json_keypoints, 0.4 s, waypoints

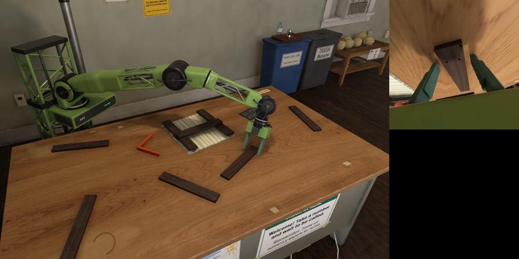R 1140 162 15, -7 -37 -93, 98 -18 0, 69. Base. Camera 1425 -923 876, -41 72 -56, 87 49 -1
{"arm": {"points": [1148.5, 207.2, 126.0, 1096.2, 170.7, 15.0, 1183.9, 154.2, 15.0]}, "base": [0.0, 0.0, 0.000]}

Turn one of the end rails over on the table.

{"arm": {"points": [1149.3, 207.5, 117.4, 1124.4, 166.2, 6.3, 1157.6, 160.0, 6.3]}, "base": [0.2, 0.2, 0.000]}
